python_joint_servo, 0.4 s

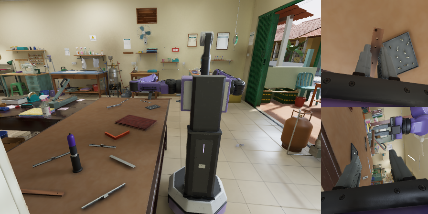R joints 107 -12 26 79 110 -79 -40, 448 193 135, -18 98 1, 0 -1 100, 56. L joints 110 92 73 115 37 123 78, 399 481 144, -4 21 -98, 98 18 -1, 18. Torso joints 681. Base. Camera -1135 196 581, 94 11 -33, 11 -99 0
right.servo_j([1.868, -0.215, 0.461, 1.382, 1.926, -1.379, -0.701])
right.gripper.move(0.056)
left.servo_j([1.917, 1.614, 1.268, 2.000, 0.647, 2.152, 1.369])
left.gripper.move(0.018)
torso.move(0.681)
base.move(0.000, 0.000, 0.000)

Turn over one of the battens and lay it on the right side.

right.servo_j([1.852, -0.207, 0.504, 1.365, 1.880, -1.320, -0.715])
left.servo_j([1.919, 1.614, 1.271, 1.999, 0.646, 2.159, 1.364])
left.gripper.move(0.000)
torso.move(0.680)
